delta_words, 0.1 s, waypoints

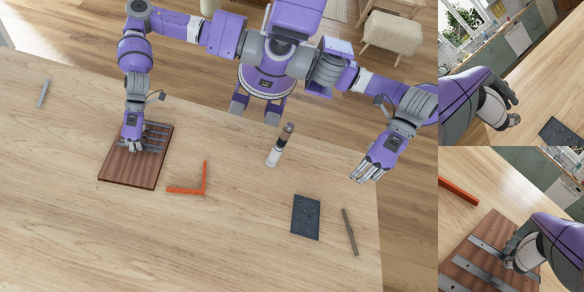R -176 838 580, 0 100 0, -12 0 -99, 4, tips 15 36 124, 24 55 126, 6 56 126, -10 41 61. L 458 609 383, -10 98 -14, 57 17 80, 15, tips 15 -32 124, 24 -62 126, 6 -62 125, -10 -40 66. Base. Camera 902, 11 81 58, 99 -13 0

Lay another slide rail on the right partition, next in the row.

R left 6 down 10 away 3 cw 1 close 4t500505499i500497499m500498499r500500501 L left 1t500500500i500501500m500500500r500500499 B500500500
